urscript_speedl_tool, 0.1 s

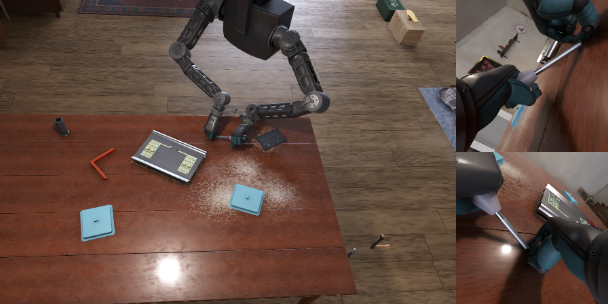R 31 1424 1150, -1 100 0, -46 -1 -89, 0, tips 17 41 106, 20 50 107, 7 45 63, -11 43 56. L 156 1397 1056, -3 74 -67, 67 51 53, 0, tips 36 -63 103, 20 -35 72, 5 -34 71, -9 -31 65. Base. Camera 1419, 6 80 59, 100 -8 0

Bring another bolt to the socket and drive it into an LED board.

speedl(in_tool([0.000, 0.000, 0.000, 0.00, 0.00, 0.00]), a=5) # right
rq_move(255) # right
set_thumb([0.000, 0.000, 0.000]) # right
set_index([0.000, 0.000, 0.000]) # right
set_middle([0.000, 0.000, 0.000]) # right
set_ring([0.000, 0.000, 0.000]) # right
speedl(in_tool([-0.002, -0.006, -0.007, 0.00, 0.00, 0.00]), a=5) # left
rq_move(255) # left
set_thumb([0.000, 0.000, 0.000]) # left
set_index([0.000, 0.000, 0.000]) # left
set_middle([0.000, 0.000, 0.000]) # left
set_ring([0.000, 0.000, 0.000]) # left
set_base([0.000, 0.000, 0.00])
